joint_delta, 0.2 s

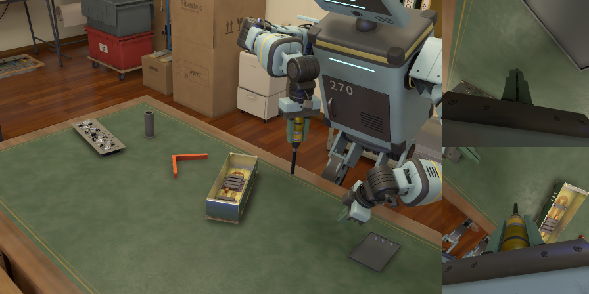R joints 130 3 -98 78 -73 84 10, 500 51 267, 2 3 -100, 89 -46 0, 32. L joints 64 46 -44 95 85 -85 -24, 485 232 63, -9 -49 -87, 82 46 -34, 2. Torso joints 426. Base. Camera 1550 775 918, -62 -62 -48, -71 70 2

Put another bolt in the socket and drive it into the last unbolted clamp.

R498498499500498498501468 L483475526482543516672498 B500500500
